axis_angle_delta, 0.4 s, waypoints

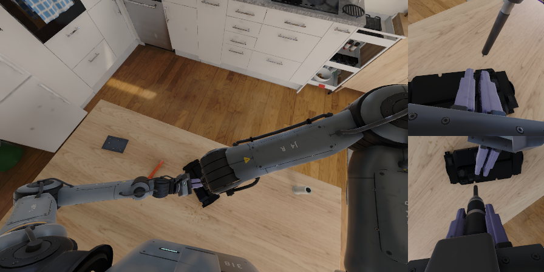R 263 -18 270, 0 1 -100, 73 69 0, 30. L 252 32 119, 26 -78 -57, -93 -36 8, 11. Base. Head 10 68. Camera 216 10 857, 37 7 -93, 18 -98 0

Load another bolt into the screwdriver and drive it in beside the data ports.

right position: 0.1 0.2 -2.5; gripper: 0.1
left position: 1.0 5.9 -0.4; rotation: -0.06 0.79 0.62 26.1
base: 0.0 0.0 0.0
head: 0.2 0.0
